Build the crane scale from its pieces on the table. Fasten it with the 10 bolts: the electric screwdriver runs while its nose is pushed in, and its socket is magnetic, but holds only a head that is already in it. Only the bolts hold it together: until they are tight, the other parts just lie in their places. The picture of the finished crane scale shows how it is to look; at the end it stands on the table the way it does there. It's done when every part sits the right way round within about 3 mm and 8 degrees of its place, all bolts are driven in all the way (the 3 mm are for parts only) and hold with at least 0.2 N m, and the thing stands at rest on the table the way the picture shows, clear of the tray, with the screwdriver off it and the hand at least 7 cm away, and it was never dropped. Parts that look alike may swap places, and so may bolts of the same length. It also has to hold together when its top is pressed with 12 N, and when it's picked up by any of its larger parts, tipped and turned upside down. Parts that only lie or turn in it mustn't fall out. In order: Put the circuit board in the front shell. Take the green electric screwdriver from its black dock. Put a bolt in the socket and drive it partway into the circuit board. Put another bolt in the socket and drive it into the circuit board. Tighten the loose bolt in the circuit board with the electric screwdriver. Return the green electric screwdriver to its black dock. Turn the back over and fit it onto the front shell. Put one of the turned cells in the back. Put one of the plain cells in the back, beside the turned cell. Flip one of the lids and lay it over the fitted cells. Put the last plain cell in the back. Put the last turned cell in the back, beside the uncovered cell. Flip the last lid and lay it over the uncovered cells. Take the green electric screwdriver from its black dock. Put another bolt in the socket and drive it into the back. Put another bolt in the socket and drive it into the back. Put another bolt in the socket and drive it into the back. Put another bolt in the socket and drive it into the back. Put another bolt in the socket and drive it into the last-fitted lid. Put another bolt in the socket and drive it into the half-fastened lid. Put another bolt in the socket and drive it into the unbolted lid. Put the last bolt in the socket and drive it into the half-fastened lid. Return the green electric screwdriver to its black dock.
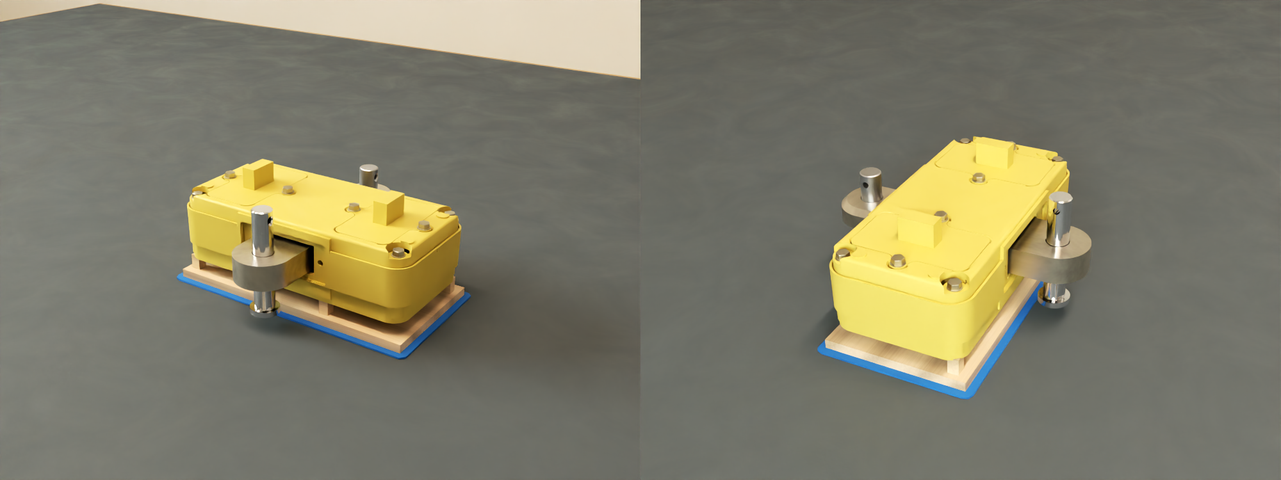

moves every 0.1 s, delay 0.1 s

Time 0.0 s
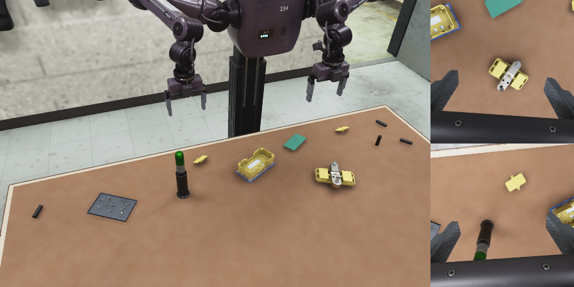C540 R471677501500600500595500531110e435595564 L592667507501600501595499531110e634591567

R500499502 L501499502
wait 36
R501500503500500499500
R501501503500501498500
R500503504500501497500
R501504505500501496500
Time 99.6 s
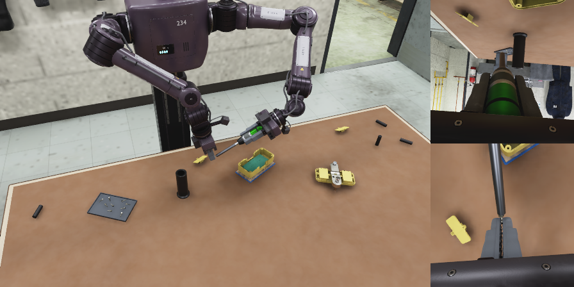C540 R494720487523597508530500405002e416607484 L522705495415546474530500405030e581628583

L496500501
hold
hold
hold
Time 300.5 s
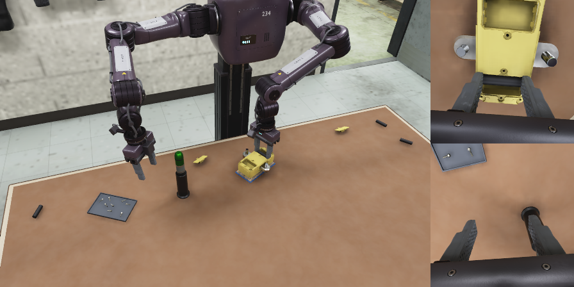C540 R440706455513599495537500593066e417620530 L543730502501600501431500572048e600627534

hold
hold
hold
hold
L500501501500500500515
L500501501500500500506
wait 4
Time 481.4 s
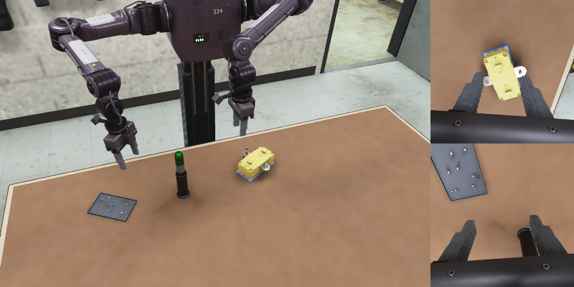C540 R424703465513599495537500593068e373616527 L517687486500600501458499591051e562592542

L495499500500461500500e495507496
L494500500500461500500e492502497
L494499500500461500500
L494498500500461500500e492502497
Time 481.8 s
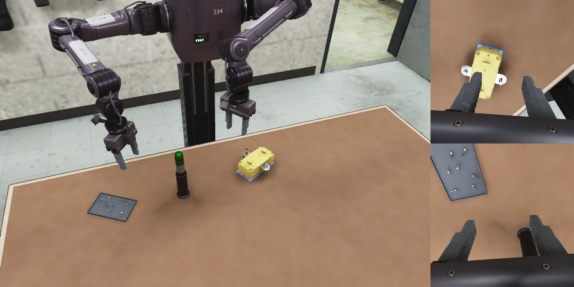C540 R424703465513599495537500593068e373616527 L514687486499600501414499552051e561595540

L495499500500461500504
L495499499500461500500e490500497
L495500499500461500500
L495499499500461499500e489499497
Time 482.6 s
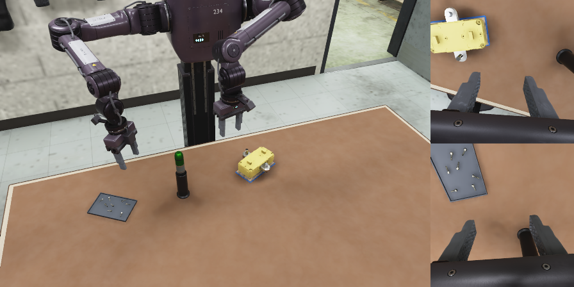C540 R424703465513599495537500593068e373616527 L509687484499600501420500439055e557596539

L494498500500461500500
L494498500500461500500e489500497
L495499500500461500500
L495499500500462500500e490500498
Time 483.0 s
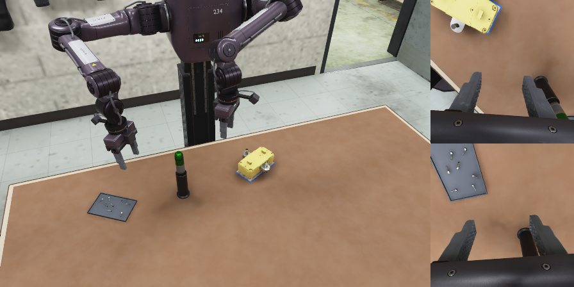C540 R424702465513599495537500593068e373616527 L506686483499600500468500405052e554596538

L495500501500464500500
L496499500500469500500e491503498
Re503497497 L497499500500476500500
L498499501500484500500e492499499
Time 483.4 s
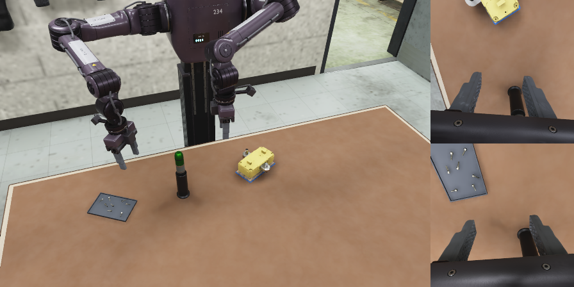C540 R424703465513599495537500593068e373616527 L504686482500600500519500402052e551596537

L499500502500491500500
L500500502500496500500
hold
L501499501
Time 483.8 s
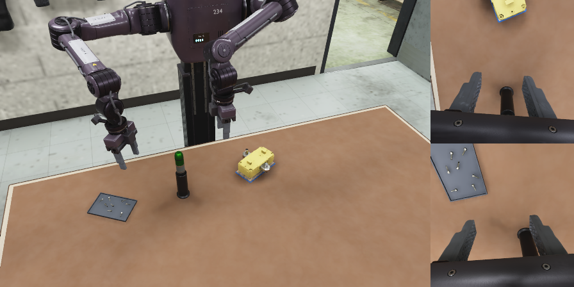C540 R424703465513599495537500593068e374615527 L503686482500600501531501405052e550596537

hold
hold
B500499500
B501493500
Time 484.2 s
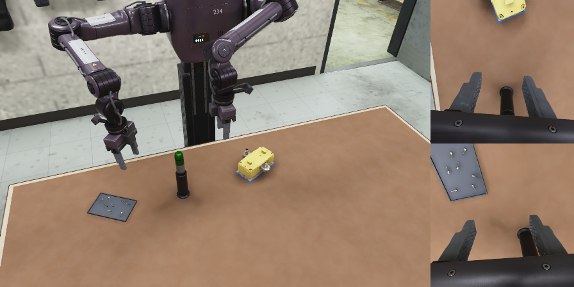C540 R424703465513599495537500593068e374615527 L503686482500600501531501405052e550596537

B502482500
B504471500
L496500500 B505462500
B506455500
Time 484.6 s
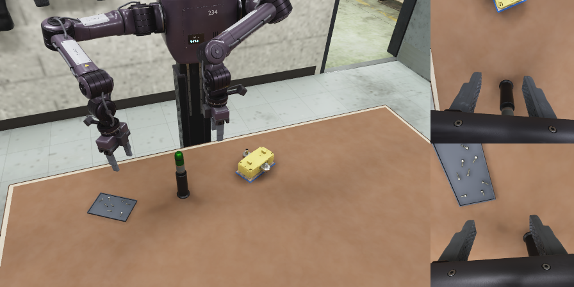C540 R416702461513599495537500593068e367615524 L496686479499600500531501405052e543596534

B507452500
B507453500
B506457500
B504463500
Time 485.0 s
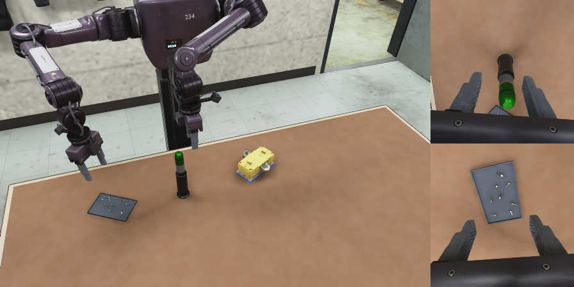C540 R396703451513599495537500593068e349615515 L476686469500600501531501405052e525596525

B503472500
B502482500
hold
hold
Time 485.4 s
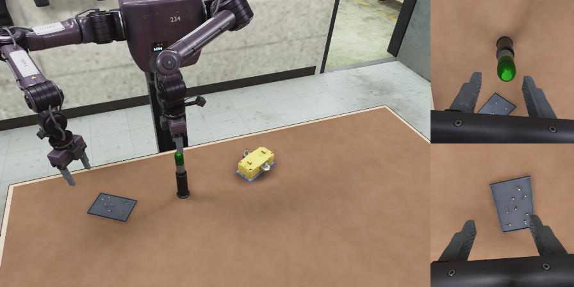C540 R386703447513599495537500593068e337615509 L466686464500600501531501405052e514596520

hold
hold
hold
hold
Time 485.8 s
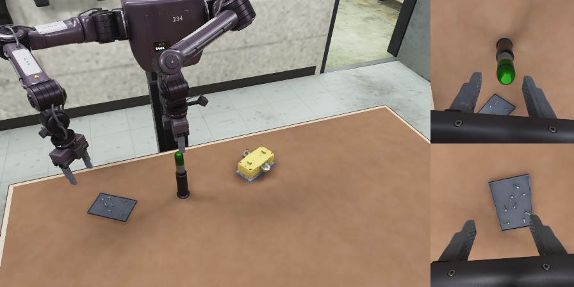C540 R388702447513599495537500593068e337615509 L467686465500600500531501405052e514596520

hold
hold
hold
hold
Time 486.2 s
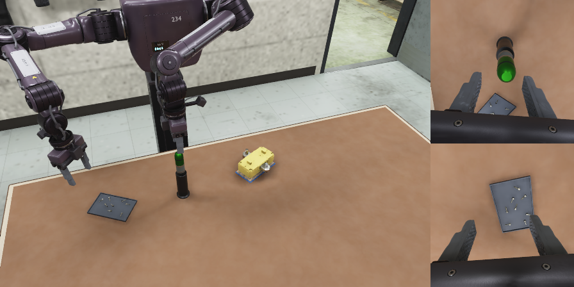C540 R387703447513599495537500593068e337615510 L466686465500600501531501405052e513596520

hold
hold
hold
hold
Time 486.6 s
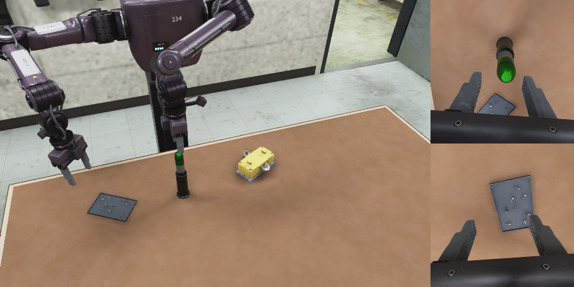C540 R387703447513599495537500593068e337615509 L466686465500600501531501405052e513596520

hold
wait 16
L500502500
L499507498
L499514497
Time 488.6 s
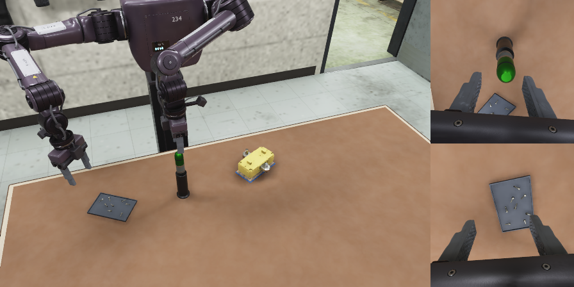C540 R387703447513599495537500593068e337615509 L466687464500600501531501405052e513596520

L499521497
L499526500499499500503
L499528502
L500528502500500500500
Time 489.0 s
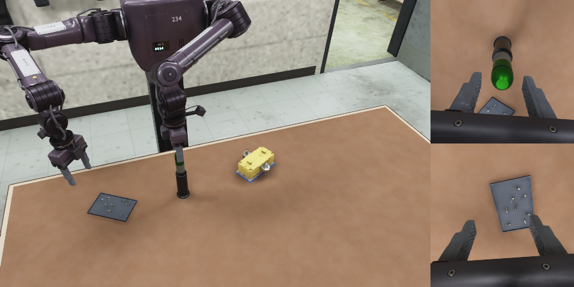C540 R387703447513599495537500593068e337615509 L466696463500600500531500405052e511602518

L500528501
L501525501500500500494
L501518501
L502512501499500500493
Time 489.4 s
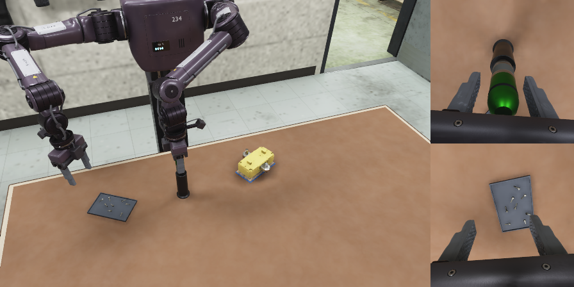C540 R387703447513599495537500593068e337615509 L465708463500600501531501405055e509609516

L501508502
L501505502
L501502502
hold
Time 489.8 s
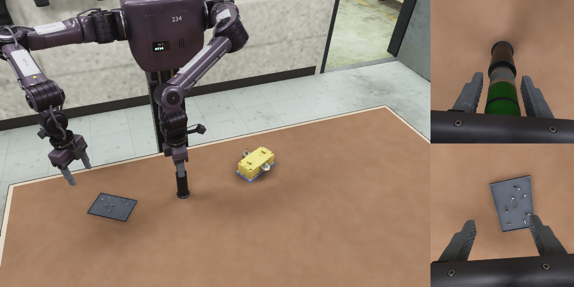C540 R387703447513599495537500593068e337615510 L466712463500600500531500405048e509612516

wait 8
L501500501500500500460
L501500501500500500460
L500500502500500500460
hold
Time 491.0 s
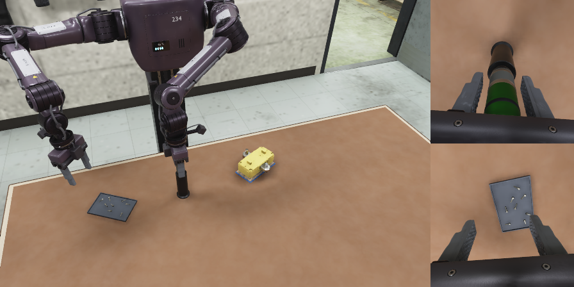C540 R387703447513599495537500593068e337615509 L466712463500600500531500405048e509612516

L500500502500500500460
L501500501500500500470
L501500501
hold
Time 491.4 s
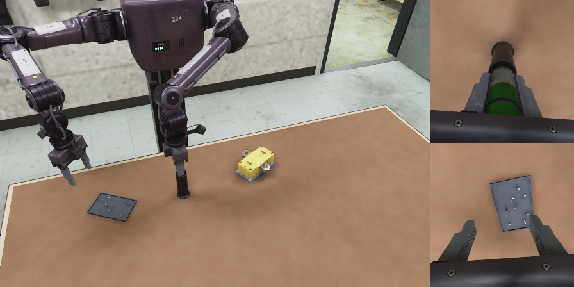C540 R387703447513599495537500593068e337615509 L466712463500600501531500405029e509612516

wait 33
R501499501500500500503 L501499501
R501500501500497500500 L501495501
R502501501499492501491 L501489501
R503502502499486501500 L501479501e498486502
R504503502499479502481 L501469502
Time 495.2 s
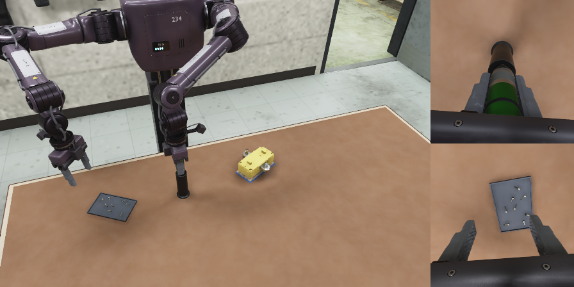C540 R387703447513599495532500595068e337615509 L466711462500600500531500405029e510611516

R505505501498472502500 L501462503
R506506500497466503487 L500460504
R506507500497464503500 L500460502
R506507499497463503489e512494488 L502462502
